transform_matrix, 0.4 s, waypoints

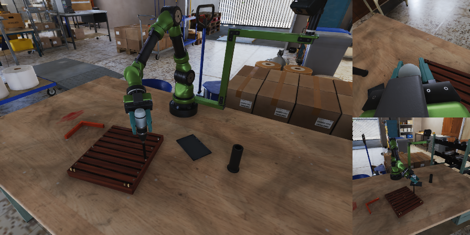R 485 102 206, 57 58 -58, 71 -70 0, 41. Camera 871 459 586, -72 -42 -54, -51 86 1
matrix: 0.412 0.711 0.570 0.485 0.413 -0.703 0.579 0.102 0.812 -0.003 -0.583 0.206; gripper: 0.041

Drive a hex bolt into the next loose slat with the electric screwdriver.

matrix: 0.413 0.712 0.569 0.484 0.414 -0.703 0.578 0.102 0.811 -0.003 -0.585 0.204; gripper: 0.032
